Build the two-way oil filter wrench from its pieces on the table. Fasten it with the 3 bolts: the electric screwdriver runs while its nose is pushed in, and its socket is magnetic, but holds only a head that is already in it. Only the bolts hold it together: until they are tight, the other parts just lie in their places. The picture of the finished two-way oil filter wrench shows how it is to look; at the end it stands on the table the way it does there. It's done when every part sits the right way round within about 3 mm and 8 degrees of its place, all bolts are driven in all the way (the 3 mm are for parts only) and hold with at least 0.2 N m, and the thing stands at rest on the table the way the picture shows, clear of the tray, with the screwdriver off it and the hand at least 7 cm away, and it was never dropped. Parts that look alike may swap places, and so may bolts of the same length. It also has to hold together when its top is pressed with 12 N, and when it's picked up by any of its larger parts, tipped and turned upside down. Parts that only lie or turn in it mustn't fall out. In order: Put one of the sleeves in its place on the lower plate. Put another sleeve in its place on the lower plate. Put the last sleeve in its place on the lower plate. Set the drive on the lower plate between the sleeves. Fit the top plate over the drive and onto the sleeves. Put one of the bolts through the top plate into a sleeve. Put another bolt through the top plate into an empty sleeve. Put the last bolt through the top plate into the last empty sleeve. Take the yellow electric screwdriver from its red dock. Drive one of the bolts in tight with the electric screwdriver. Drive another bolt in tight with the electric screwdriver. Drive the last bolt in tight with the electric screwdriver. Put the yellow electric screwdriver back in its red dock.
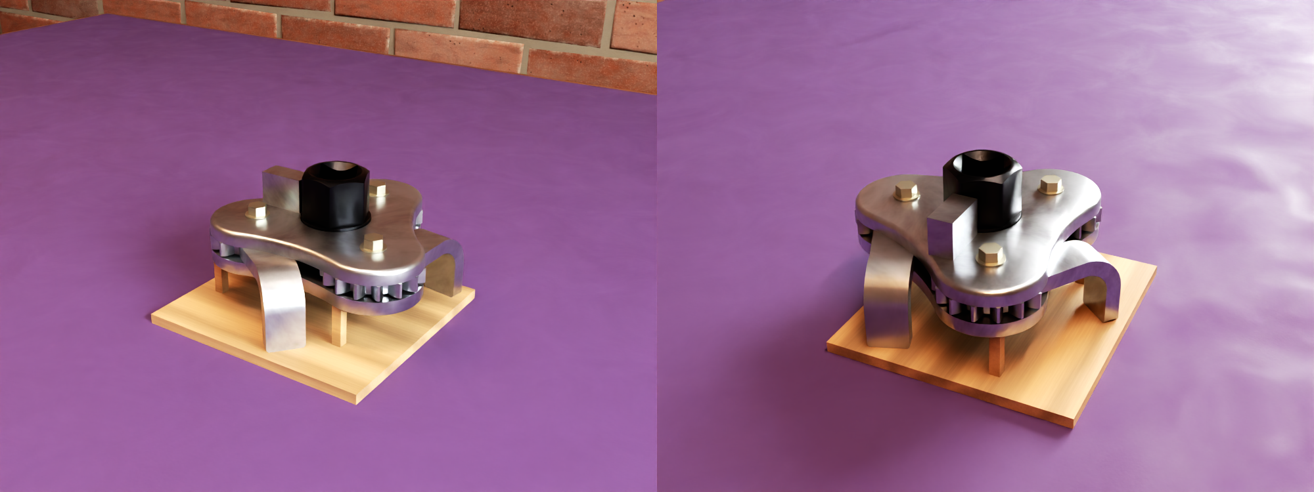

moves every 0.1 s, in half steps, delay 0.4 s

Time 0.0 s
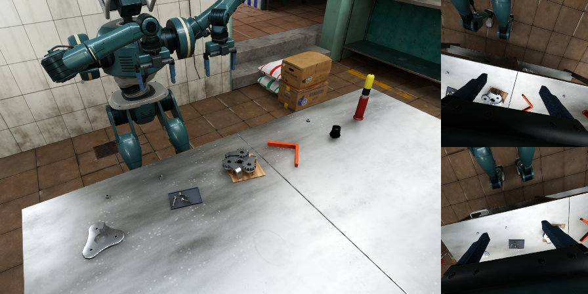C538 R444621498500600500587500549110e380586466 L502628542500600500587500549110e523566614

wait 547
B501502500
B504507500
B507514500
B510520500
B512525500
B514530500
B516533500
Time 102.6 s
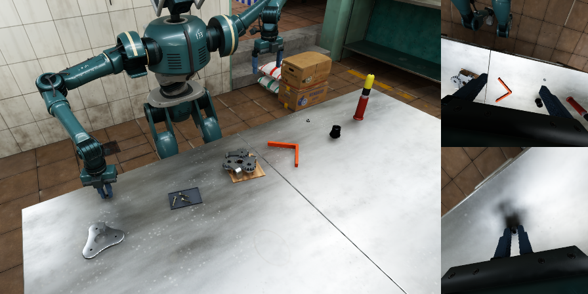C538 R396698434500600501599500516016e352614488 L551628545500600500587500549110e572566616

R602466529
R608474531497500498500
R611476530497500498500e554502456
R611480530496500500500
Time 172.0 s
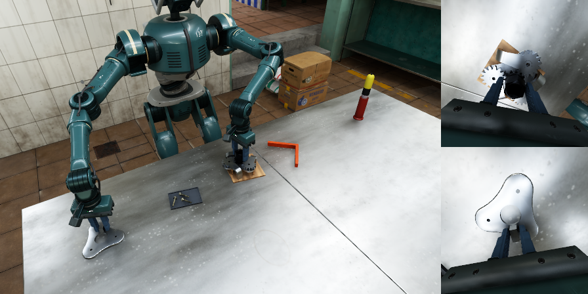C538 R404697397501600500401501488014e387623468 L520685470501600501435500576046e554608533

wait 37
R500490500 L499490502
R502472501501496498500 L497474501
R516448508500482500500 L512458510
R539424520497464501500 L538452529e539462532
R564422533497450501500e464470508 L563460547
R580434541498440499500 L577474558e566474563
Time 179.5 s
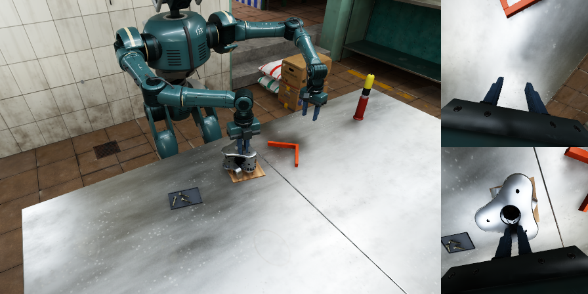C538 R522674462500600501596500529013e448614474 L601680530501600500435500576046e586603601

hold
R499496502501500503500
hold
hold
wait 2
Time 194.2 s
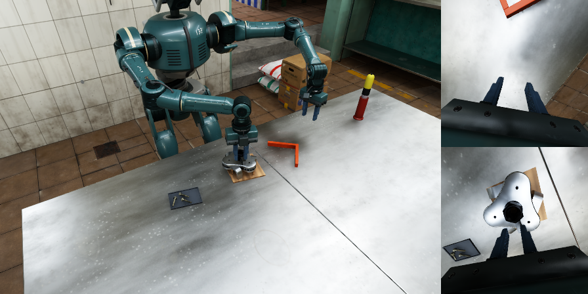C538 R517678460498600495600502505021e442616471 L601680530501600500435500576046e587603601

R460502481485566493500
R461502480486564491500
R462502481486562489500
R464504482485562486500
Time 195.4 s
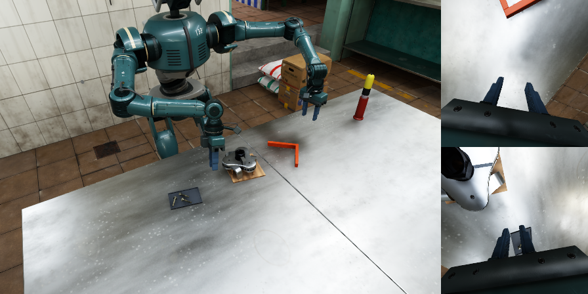C538 R493679447496595468522470407021e419619465 L601680530501600500435500576046e586603601

R465506480484558473500
R463506479482558472500
R463506479482558472500
R464508482483556470500
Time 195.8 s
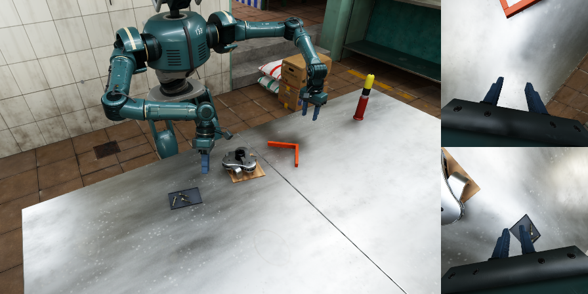C538 R486680443495591459476459412021e413622465 L601680530501600500435500576046e586603601

R462510481483556468500
R461510480483554468500
R461510480482554465500
R459510479482552465500
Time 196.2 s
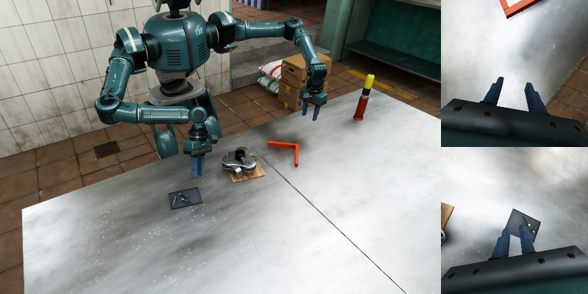C538 R478681439494587450435459436021e406627466 L601680530501600500435500576046e586603601

R456512479482552465500
R456514479482548465500
R461516480484542466500
R469514482488532474500
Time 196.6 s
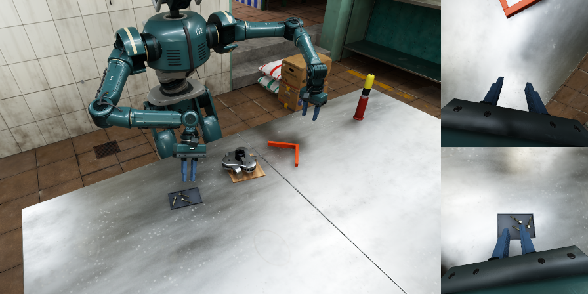C538 R470683435494581442408473472021e398631469 L601680530501600500435500576046e586603601

R479510489492520483500
R489504495495510492500
hold
hold
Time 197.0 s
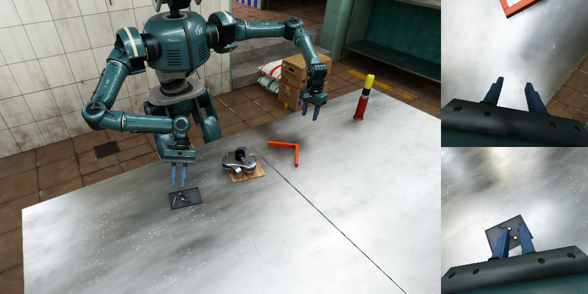C538 R461686430493576435400495506021e391635472 L601680530501600500435500576046e586603601

hold
hold
hold
hold
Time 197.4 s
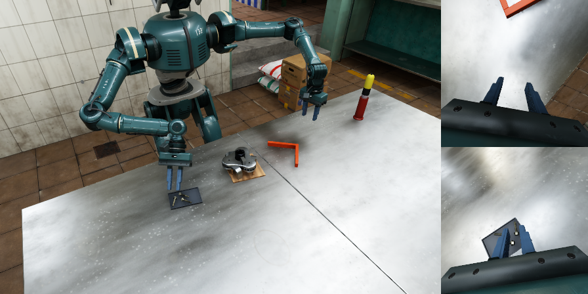C538 R459687429492574433401501513021e389636473 L601680530501600500435500576046e586603601

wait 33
R501504498
R500516496
R500528493502500501500
R499534490
R498532492
R499524494
R499514497
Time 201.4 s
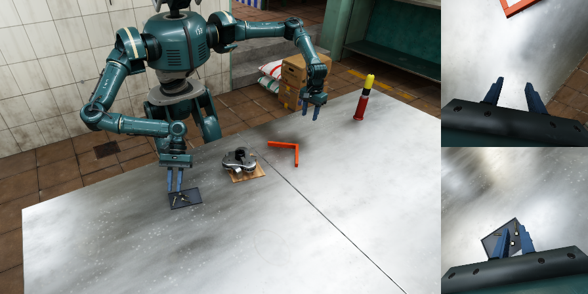C538 R459690429492575434401500513021e390637473 L601680530501600500435500576046e586603601

R499508497
R499506497
hold
hold
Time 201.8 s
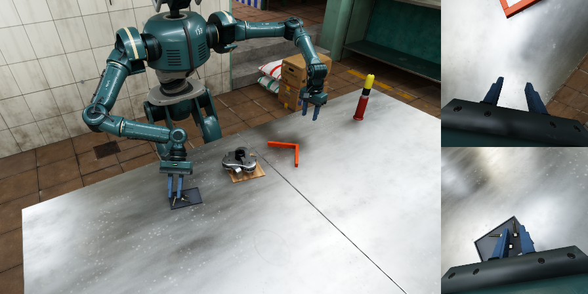C538 R459695427492575434401500513021e391639474 L601680530501600500435500576046e586603601

R499500502500500500479
hold
R500500500
hold
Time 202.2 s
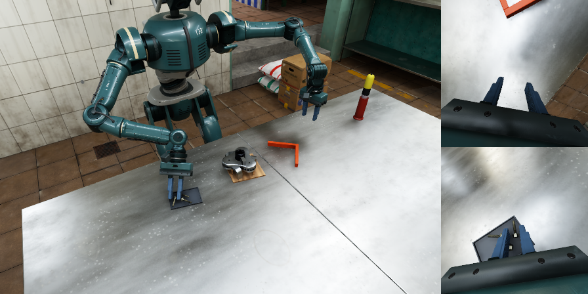C538 R459696427492575434401500513021e391639474 L601680530501600500435500576046e586603601

hold
hold
hold
hold
hold
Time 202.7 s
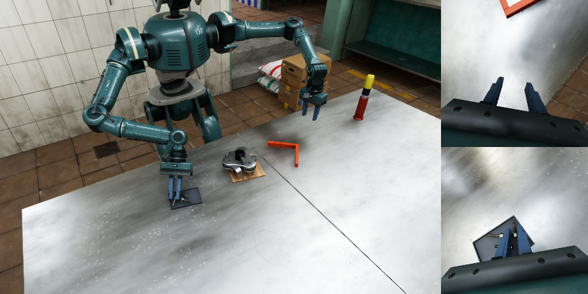C538 R459696427492575434401500513014e391639474 L601680530501600500435500576046e586603601

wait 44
R500496500
R500480500501502498500
R504462505506504494500
R523444519517510485500
R544436535526518474500
R566442549536524466500
R577454558541528465500
R582466564546530465500
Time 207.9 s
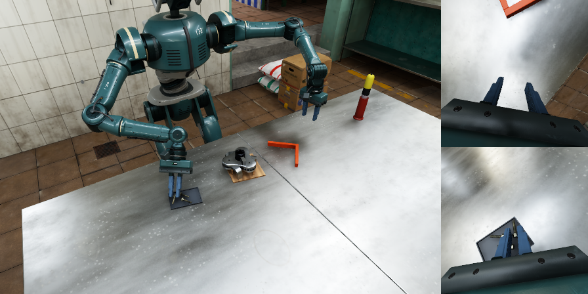C538 R460691428493577436401503515014e390637473 L601680530501600500435500576046e587603601

R582474564546532468500
R580480565547532471500
R581484566548532473500
R586486569550532477500
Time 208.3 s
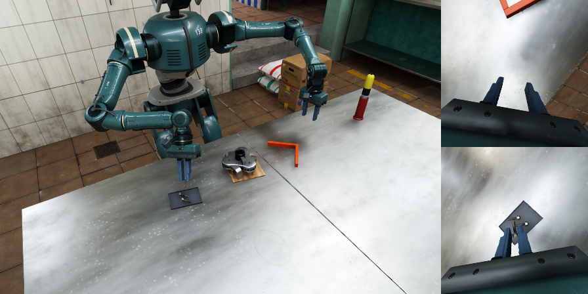C538 R473680438503591459408519535014e399638471 L601680530501600500435500576046e587603601

R589488568549532479500
R588496567547530482500
R577504561539526487500
R554516541527516491500
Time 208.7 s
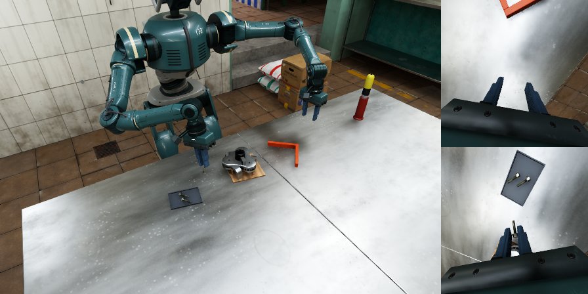C538 R490675452517598490424520562014e412642473 L601680530501600500435500576046e587603601

R529520521515508495500
R509516508507504497500
hold
hold
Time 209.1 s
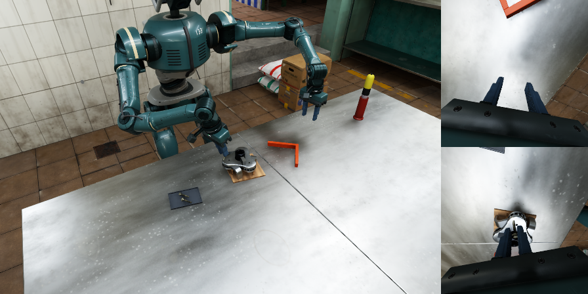C538 R508675465528595516440505580014e424646477 L601680530501600500435500576046e587603601

hold
hold
hold
hold
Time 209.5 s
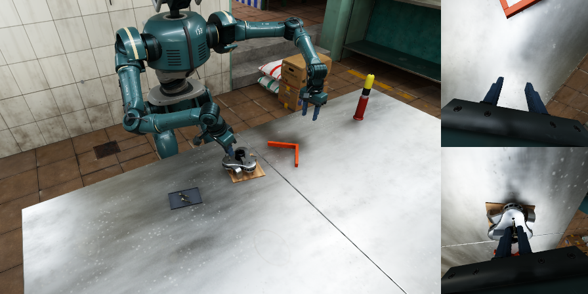C538 R510678467530593519442502582014e424647478 L601680530501600500435500576046e587603601

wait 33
R497504498504500498500
R495508497505500496500
R495510497
hold
R502502501
R502502501
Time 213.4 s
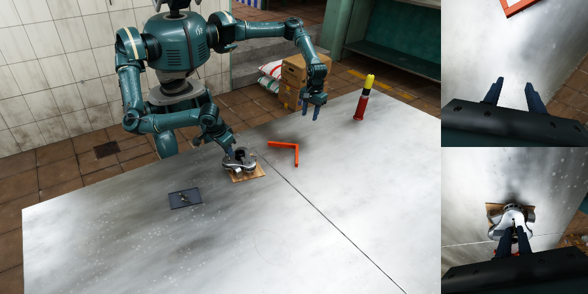C538 R509679467531593521442501581014e423648478 L601680530501600500435500576046e586603601

R502502501
R502502501
R503502502
R502502501503500495500
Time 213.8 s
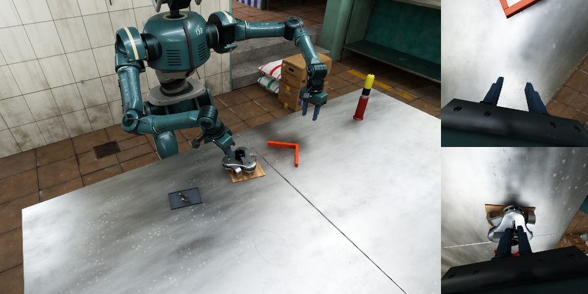C538 R509679467532592521442501581014e423648478 L601680530501600500435500576046e586603601

R498502499511500483500
R497502498517500473500
R495502497521500471500
R495502497519500474500
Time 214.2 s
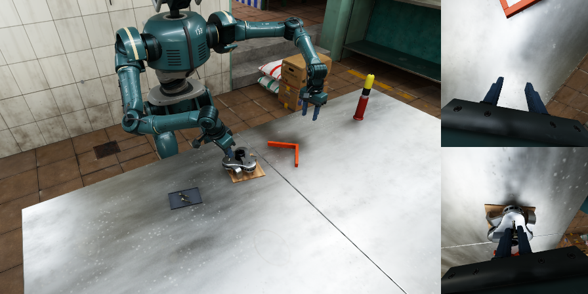C538 R509680467533592522442501581014e423648478 L601680530501600500435500576046e586603601

R495502497513500480500
R497502498509500486500
R498500499504500493500
hold
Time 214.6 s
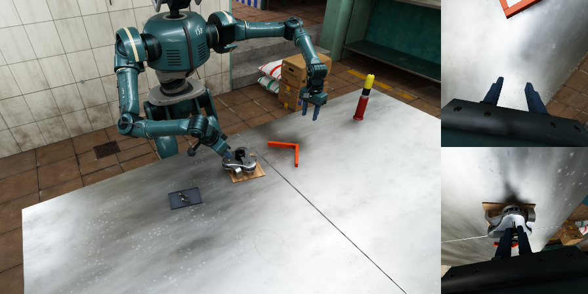C538 R508680466549581533442502582014e416653481 L601680530501600500435500576046e586603601

hold
hold
hold
hold
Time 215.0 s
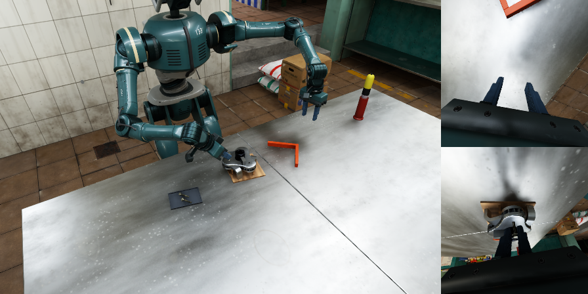C538 R508680466554576536443502582014e414654482 L601680530501600500435500576046e587603601

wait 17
R500504500
R500506500
R499506502
R500506500
R500508500
R502510501
R502510501
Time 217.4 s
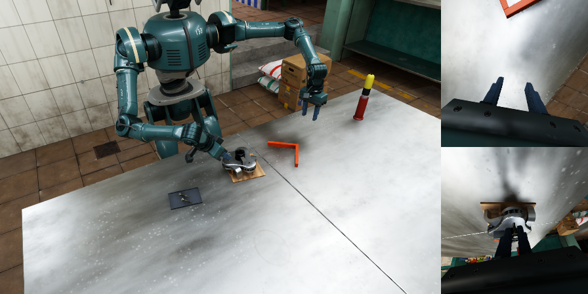C538 R508681466554576536443502582014e414655482 L601680530501600500435500576046e587603601

R500510500
R500508500
hold
hold
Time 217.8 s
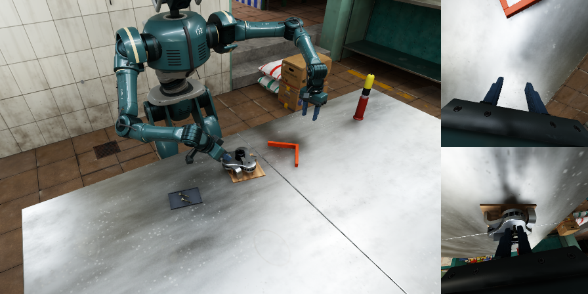C538 R508683466554576536443502582014e414655483 L601680530501600500435500576046e587603601

hold
R500500500500500500515
R500500500500500500504
hold
hold
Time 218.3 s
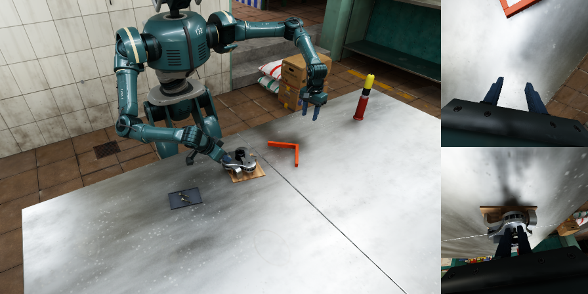C538 R508684466554576536443502582014e414655483 L601680530501600500435500576046e586603601

hold
hold
hold
hold
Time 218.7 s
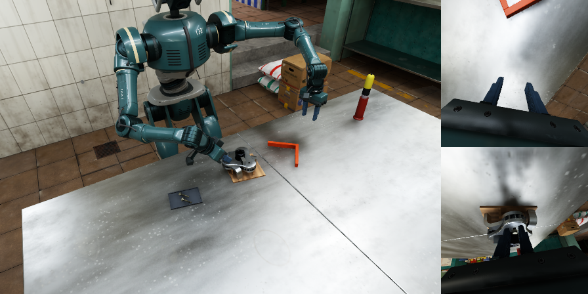C538 R508684466554576536443502582018e414655483 L601680530501600500435500576046e586603601

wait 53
R498492499
R495480497
R492462495
R492450495
R495448497
